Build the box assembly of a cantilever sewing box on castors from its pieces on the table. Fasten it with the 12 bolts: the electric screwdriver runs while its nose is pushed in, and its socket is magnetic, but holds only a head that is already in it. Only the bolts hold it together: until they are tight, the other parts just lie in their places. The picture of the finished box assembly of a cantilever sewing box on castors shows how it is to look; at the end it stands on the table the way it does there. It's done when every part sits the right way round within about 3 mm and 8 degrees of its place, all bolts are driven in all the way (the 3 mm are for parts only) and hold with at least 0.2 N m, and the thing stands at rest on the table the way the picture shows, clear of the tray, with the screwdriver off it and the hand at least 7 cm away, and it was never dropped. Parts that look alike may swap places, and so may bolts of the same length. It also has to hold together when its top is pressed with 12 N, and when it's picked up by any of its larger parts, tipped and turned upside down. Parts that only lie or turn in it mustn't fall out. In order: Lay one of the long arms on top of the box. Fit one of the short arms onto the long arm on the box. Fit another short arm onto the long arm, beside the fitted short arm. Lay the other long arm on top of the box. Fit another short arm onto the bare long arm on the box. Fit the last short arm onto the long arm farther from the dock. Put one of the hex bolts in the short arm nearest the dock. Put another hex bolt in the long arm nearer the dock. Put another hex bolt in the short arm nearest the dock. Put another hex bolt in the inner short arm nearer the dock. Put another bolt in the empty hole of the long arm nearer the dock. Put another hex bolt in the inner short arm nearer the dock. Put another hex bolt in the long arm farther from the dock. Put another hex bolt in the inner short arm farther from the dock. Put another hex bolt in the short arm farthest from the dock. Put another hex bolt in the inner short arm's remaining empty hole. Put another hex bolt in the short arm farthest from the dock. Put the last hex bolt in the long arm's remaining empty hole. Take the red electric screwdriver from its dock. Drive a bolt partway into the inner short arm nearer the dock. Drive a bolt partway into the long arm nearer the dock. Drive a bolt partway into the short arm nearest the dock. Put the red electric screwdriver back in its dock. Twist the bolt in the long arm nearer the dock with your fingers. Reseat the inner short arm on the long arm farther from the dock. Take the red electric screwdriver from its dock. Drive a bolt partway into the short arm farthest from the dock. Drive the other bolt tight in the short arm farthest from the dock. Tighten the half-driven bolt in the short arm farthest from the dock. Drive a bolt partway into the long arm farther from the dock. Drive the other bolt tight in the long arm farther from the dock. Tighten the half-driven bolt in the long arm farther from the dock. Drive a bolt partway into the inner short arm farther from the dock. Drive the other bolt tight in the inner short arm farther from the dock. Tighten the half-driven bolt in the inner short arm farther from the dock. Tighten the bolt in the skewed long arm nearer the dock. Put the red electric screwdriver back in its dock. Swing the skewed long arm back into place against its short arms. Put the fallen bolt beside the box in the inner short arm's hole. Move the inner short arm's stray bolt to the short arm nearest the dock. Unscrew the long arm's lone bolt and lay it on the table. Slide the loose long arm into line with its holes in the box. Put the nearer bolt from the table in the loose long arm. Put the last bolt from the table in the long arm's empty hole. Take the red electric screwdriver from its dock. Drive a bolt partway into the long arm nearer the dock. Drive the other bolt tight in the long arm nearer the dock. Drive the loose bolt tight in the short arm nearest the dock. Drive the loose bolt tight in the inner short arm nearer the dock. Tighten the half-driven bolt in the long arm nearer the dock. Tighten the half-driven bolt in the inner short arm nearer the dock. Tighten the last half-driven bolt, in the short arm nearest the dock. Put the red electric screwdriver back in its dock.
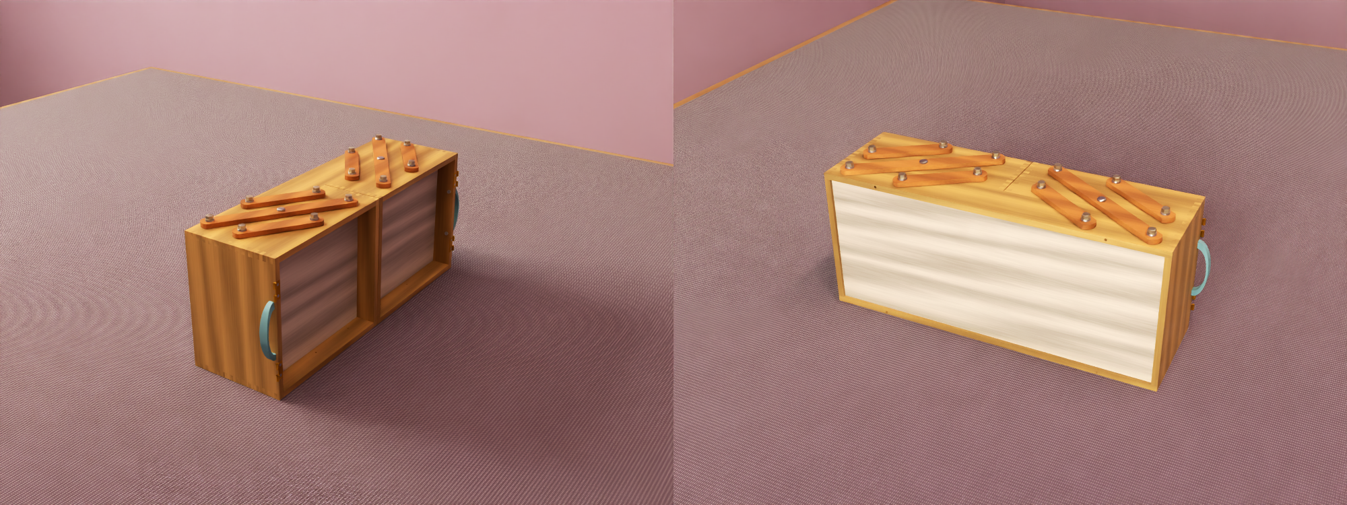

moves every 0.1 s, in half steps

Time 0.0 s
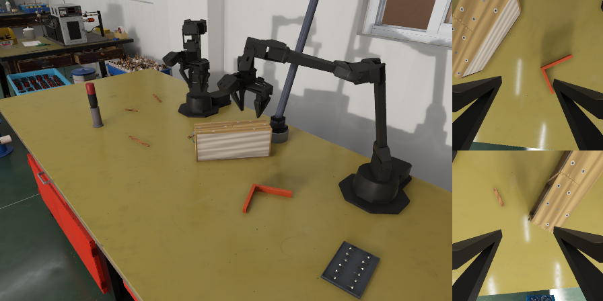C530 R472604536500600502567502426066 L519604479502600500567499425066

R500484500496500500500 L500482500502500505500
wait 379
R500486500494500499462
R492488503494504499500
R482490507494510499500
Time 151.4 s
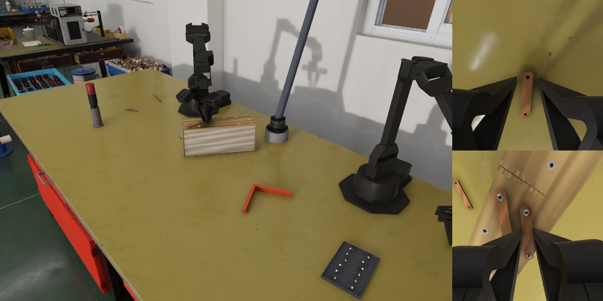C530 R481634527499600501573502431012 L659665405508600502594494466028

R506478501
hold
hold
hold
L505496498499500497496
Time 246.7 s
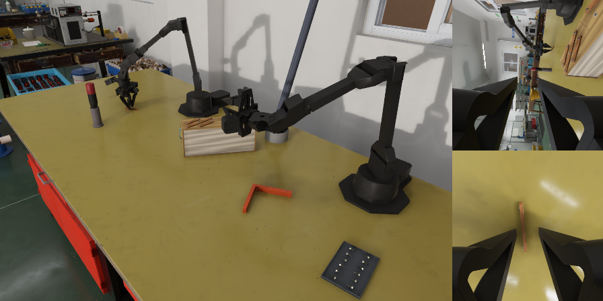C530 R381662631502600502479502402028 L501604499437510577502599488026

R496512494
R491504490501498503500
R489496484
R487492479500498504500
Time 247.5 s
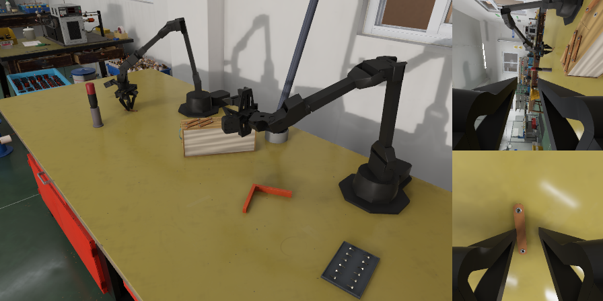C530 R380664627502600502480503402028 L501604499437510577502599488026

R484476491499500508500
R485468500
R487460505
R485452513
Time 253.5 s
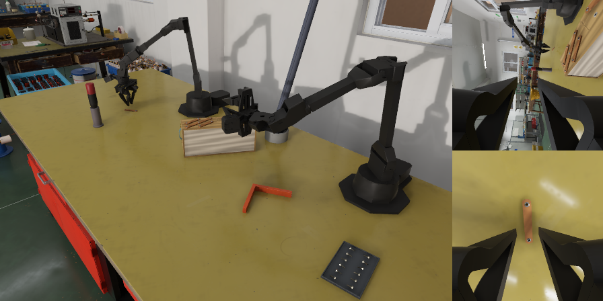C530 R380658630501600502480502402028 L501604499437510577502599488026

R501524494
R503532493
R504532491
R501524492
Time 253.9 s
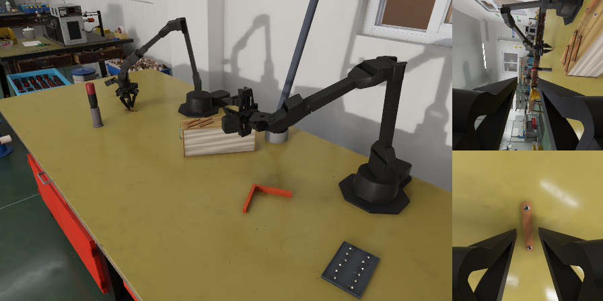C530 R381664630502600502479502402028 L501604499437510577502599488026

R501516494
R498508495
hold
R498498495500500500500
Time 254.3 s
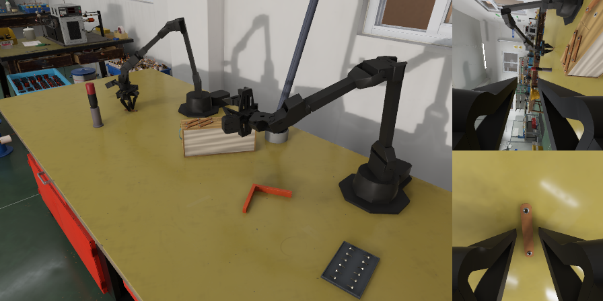C530 R381665630502600502479502402028 L501604499437510577502599488026

hold
R498496495500500500481
hold
hold
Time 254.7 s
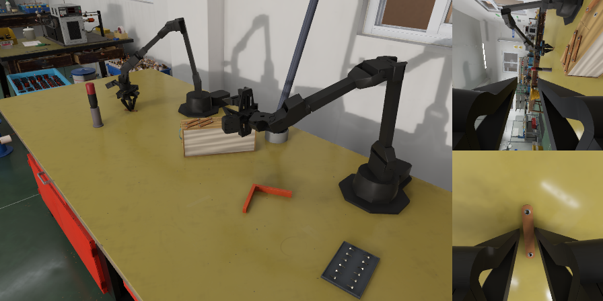C530 R381666630503600503480503402015 L501604499437510577502599488026

hold
hold
hold
R494494493498500504496
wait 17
R492490492
R492478494
R492464492499498506500
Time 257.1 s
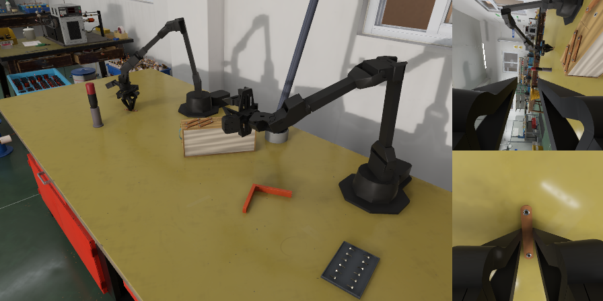C530 R382666630504600502479503402012 L501604499437510577502599488026

R499450488499494506500
R506436481500486509500
R524430471499476508500
R545428459499464506500
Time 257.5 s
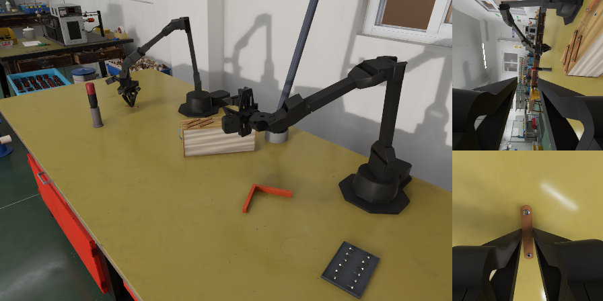C530 R384658628502600503486503401012 L501604499437510577502599488026

R566432446498454504500
R579436435500446504500
R591440429500440504500
R596442427500436504500
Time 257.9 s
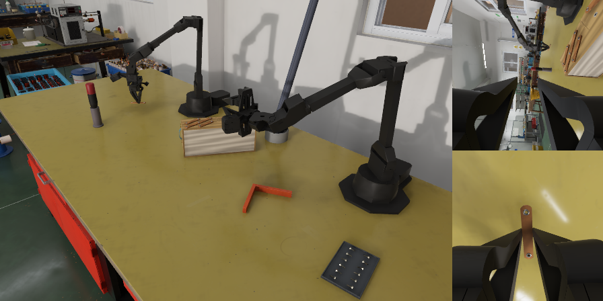C530 R397650618501600503515503401012 L501604499437510577502599488026

R598444428500434504500
R595446429498434504500
R594446426498434504500
R593446423498436504500
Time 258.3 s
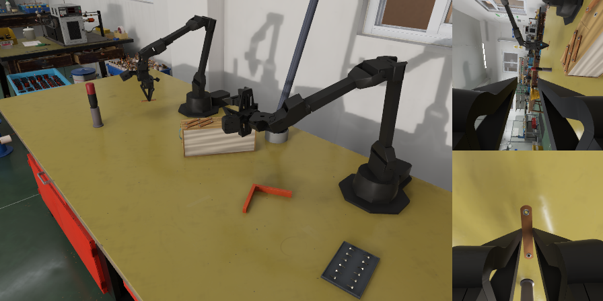C530 R412642607499600503549503413012 L501604499437510577502599488026

R594450422498434504500
R597452421498434505500
R598454417498432505500
R601456416498432504500
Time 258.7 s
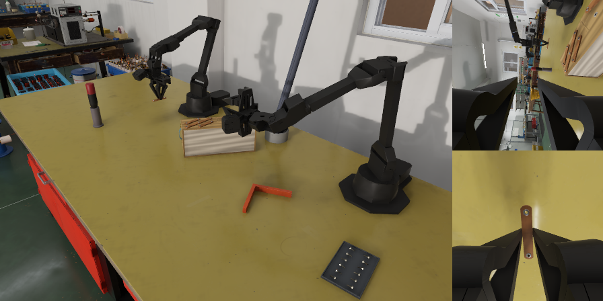C530 R427636594497600503577504436012 L501604499437510577502599488026

R600458413498432504500
R597458410497432503500
R596458412497432503500
R598462412497432501500
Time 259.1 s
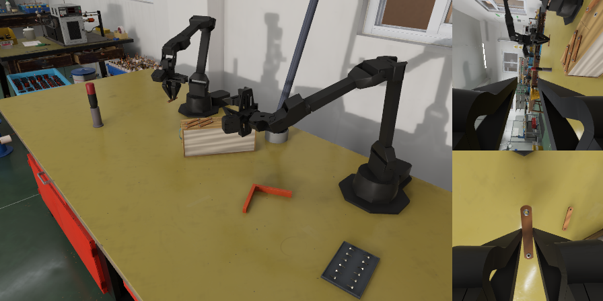C530 R443632581496600503595505468012 L501604499437510577502599488026

R599464411497430501500
R602466410496430500500
R604468409496430500500
R607470408496432500500
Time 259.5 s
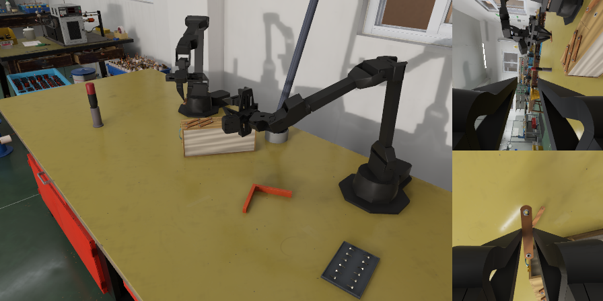C530 R457628570495600502600505502012 L501604499437510577502599488026

R610474407496430500500
R611476407496430498500
R611478409496430498500
R612478412496432498500
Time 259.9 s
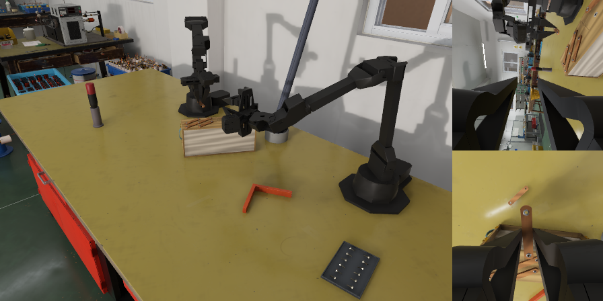C530 R476626555496600500590504544012 L501604499437510577502599488026

R613478413496432498500
R616480412496432498500
R618482412496430498500
R614486417496432498500
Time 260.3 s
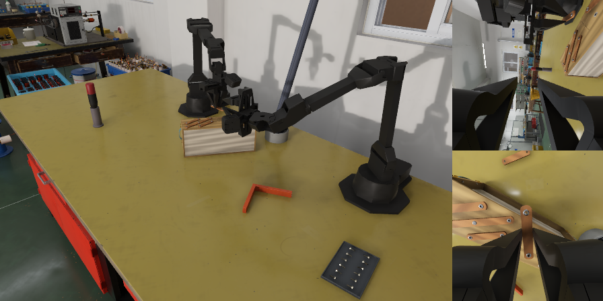C530 R491625543496600499570503571012 L501604499437510577502599488026

R607490423496438498500
R595494430496446498500
R579498441495458498500
R561500453495468498500
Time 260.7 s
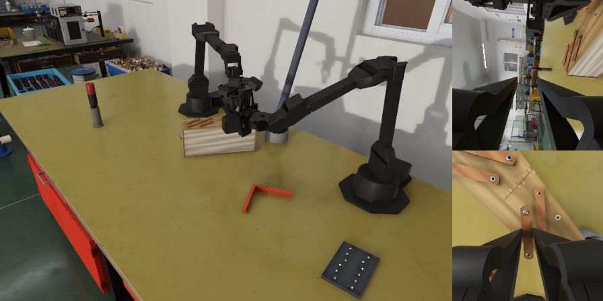C530 R507627532496600499543503590012 L501604499437510577502599488026

R540500470495478498500
R525496483496488498500
hold
R510486491
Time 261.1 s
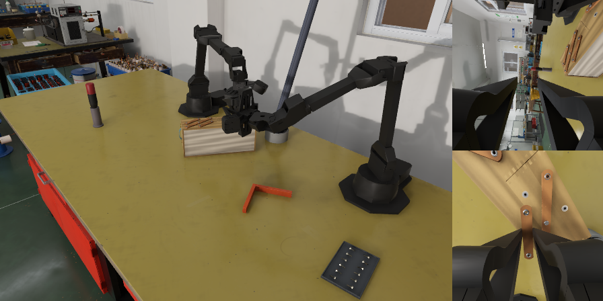C530 R510629530496600499537502593012 L501604499437510577502599488026

hold
hold
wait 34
R502480496
R495476498493498497500
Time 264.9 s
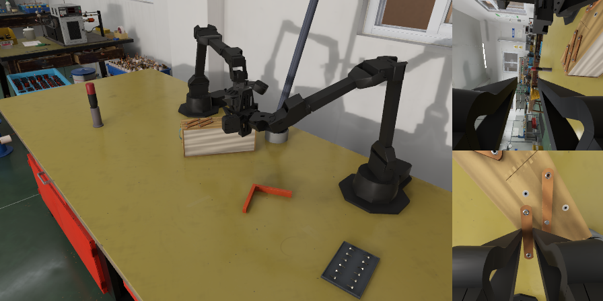C530 R510629529496600499537502593012 L501604499437510577502599488026

R487478501492498499500
R476482505
R471482507489500500500
R469484506489498500500
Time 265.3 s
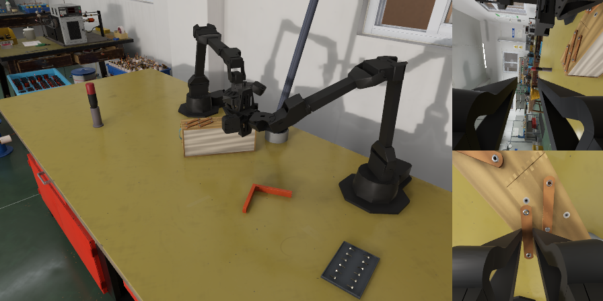C530 R507631530495600498536504593012 L501604499437510577502599488026

R476488505
R481492503
R487490499
R492486499
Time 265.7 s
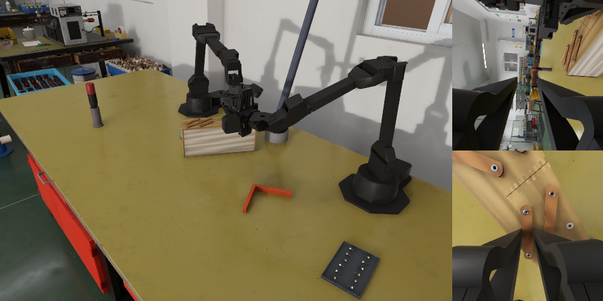C530 R505633531495600497535505594012 L501604499437510577502599488026

R495482498
hold
hold
hold
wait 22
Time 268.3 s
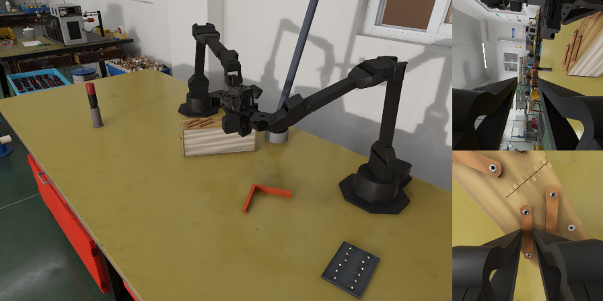C530 R505634531495600497535505594012 L501604499437510577502599488026

hold
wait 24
R497474497493500497514
R497474497493500497506
hold
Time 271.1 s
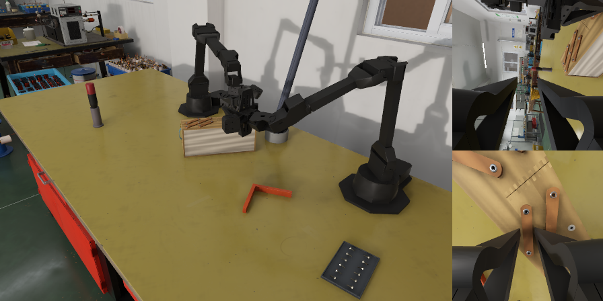C530 R505634531495600497535505594018 L501604499437510577502599488026

R495468496
R496460494491500496500
R494452493491502496500
R494442493491504496500
R489436500491512496500
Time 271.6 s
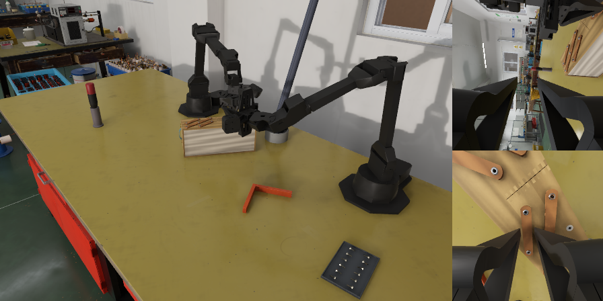C530 R505633532495600497535505594018 L501604499437510577502599488026

R482432512491524496510
R470428524492540494500
R456430540492554494500
R441438553494570495500
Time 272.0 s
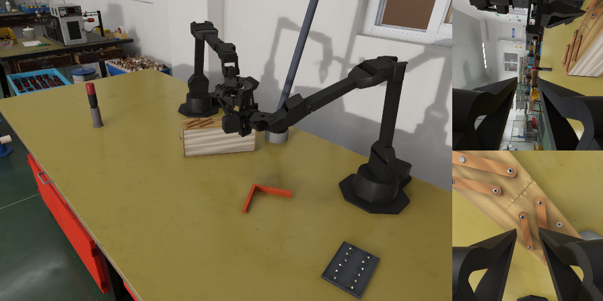C530 R502626535495600497551505586028 L501604499437510577502599488026

R430446563494580495500
R424462567494588495500
R423478569494590495500
R424502567494592495500
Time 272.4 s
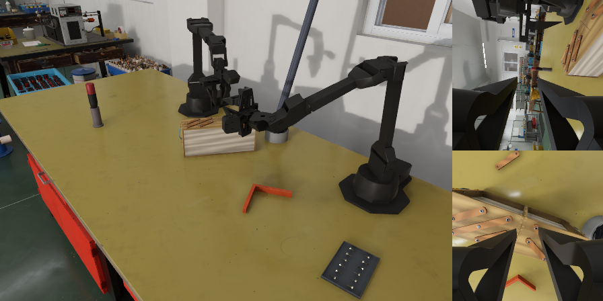C530 R491622545495600498585505553028 L501604499437510577502599488026

R427524566493590497500
R428546564493590497500
R430564563493586497500
R432576559495582498500
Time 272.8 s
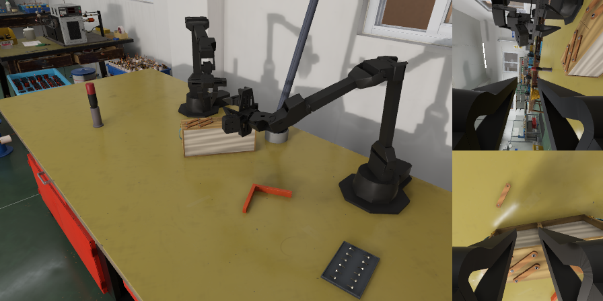C530 R480630555495600499600505505028 L501604499437510577502599488026

R436584555495578498500
R445590550496570498500
R454594543496558498500
R465590535497546497500
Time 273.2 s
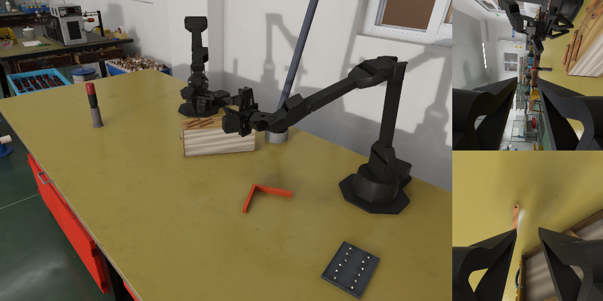C530 R470645564496600501594504465028 L501604499437510577502599488026

R475580526497534497500
R484564517499522497500
R492544508498512499500
R496526500
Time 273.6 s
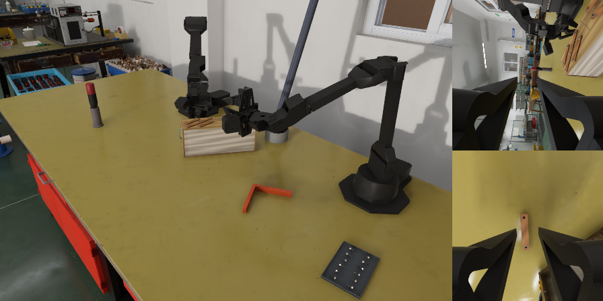C530 R468656568497600501588503452028 L501604499437510577502599488026

hold
R496504498
hold
hold
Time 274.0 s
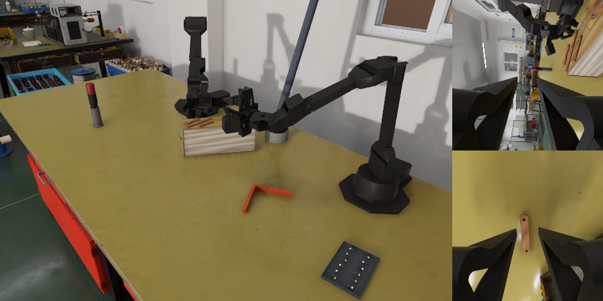C530 R468658568497600500587503452028 L501604499437510577502599488026

hold
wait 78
R497498497
R497502497
R496510498
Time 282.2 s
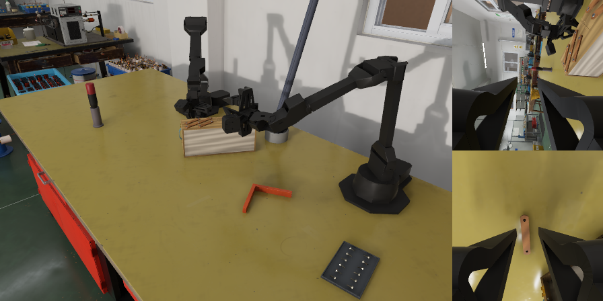C530 R467659568497600500587503451028 L501604499436510577502599488026

R495520502501500498500
R494528504
R495532502
R496528500
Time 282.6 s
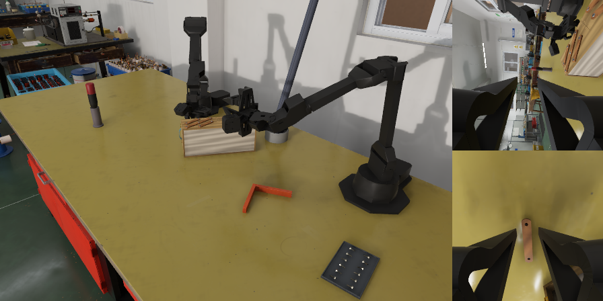C530 R467663569498600501587503452028 L501604499436510577502599488026

R496520498500500500500
R496512498
R496506498
hold
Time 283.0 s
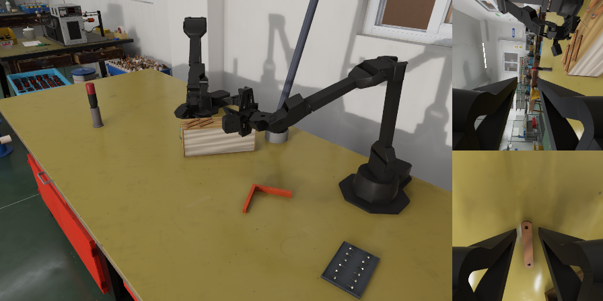C530 R467666568498600502587503452028 L501604499436510577502599488026

hold
R496500498500500500481
hold
hold
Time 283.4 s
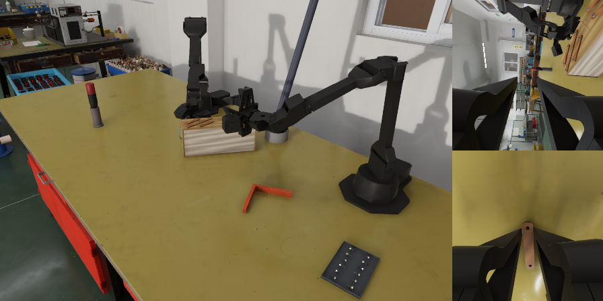C530 R467666569497600502587503452012 L501604499436510577502599488026

hold
hold
hold
R500498496498500499496
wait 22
L500474500
R499488493496500500500 L494474504
R499476488 L486476511501500507500
R498458486494502499500 L475478526
